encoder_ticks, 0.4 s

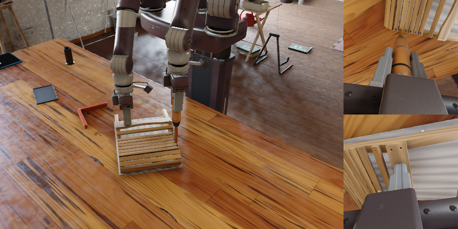R joints -32 53 41 52 6 27 63, 476 83 93, 9 12 -99, -60 -79 -15, 0. L joints 15 25 28 98 1 29 -53, 428 285 238, 1 -1 -100, -60 -80 0, 30. Torso joints 805. Base. Camera 1098 860 825, -61 -54 -58, -67 75 0
1686,2655,2510,2635,2118,2355,2766,0,2218,2332,2363,3163,2063,2377,1444,30,805,0,0,2048

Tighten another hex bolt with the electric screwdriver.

1686,2659,2511,2632,2118,2353,2766,0,2218,2331,2362,3163,2063,2378,1445,19,805,0,0,2048
